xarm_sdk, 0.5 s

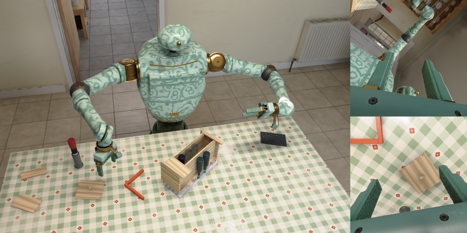R 560 -384 210, 4 -5 -100, 81 -58 6, 89. L 436 309 332, 0 -100 0, 50 0 86, 44. Base. Camera 1486 -245 1318, -73 14 -67, 17 98 1
right.set_servo_cartesian([560.1, -383.9, 209.6, 176.3, 1.2, 54.4])
right.set_gripper_position(685)
left.set_servo_cartesian([436.3, 309.5, 331.5, 90.0, 30.2, 0.2])
left.set_gripper_position(341)
base.move(0.0, 0.0, 0.0)

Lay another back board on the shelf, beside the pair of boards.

right.set_servo_cartesian([557.7, -436.8, 119.4, 179.4, 0.2, 59.8])
right.set_gripper_position(768)
left.set_servo_cartesian([436.2, 309.6, 331.5, 90.1, 30.2, 0.2])
